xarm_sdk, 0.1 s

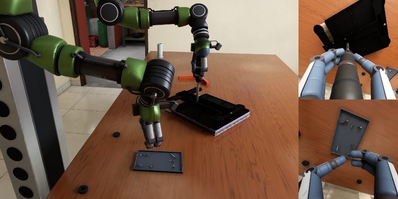R 384 -147 80, 0 0 -100, 50 -87 0, 10, tips 0 -14 129, 12 13 131, -12 13 131. L 524 237 164, 0 0 -100, 34 -94 0, 20, tips 0 19 145, 12 -17 146, -12 -19 146. Base. Camera 504 -751 511, -17 89 -42, 98 18 -2
right.set_servo_cartesian([384.4, -146.9, 80.3, 179.8, -0.1, 29.8])
right.set_gripper_position(65)
right.move_thumb(0.0, -13.8, 129.5)
right.move_index(11.5, 12.8, 130.9)
right.move_middle(-11.5, 12.9, 131.0)
left.set_servo_cartesian([523.8, 237.0, 164.3, 179.9, 0.2, 19.7])
left.set_gripper_position(133)
left.move_thumb(0.0, 18.8, 144.6)
left.move_index(11.5, -17.3, 145.7)
left.move_middle(-11.5, -18.8, 145.6)
base.move(0.0, 0.0, 0.0)

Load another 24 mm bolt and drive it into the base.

right.set_servo_cartesian([384.3, -147.0, 80.4, 179.8, -0.1, 29.8])
right.set_gripper_position(66)
right.move_thumb(0.0, -13.9, 129.4)
right.move_index(11.5, 12.9, 130.9)
right.move_middle(-11.5, 13.1, 130.9)
left.set_servo_cartesian([524.0, 236.8, 165.1, 179.8, 0.0, 19.7])
left.set_gripper_position(36)
left.move_thumb(0.0, -12.8, 126.7)
left.move_index(11.5, 4.4, 136.6)
left.move_middle(-11.5, 7.2, 133.6)
base.move(0.0, -0.1, 0.0)
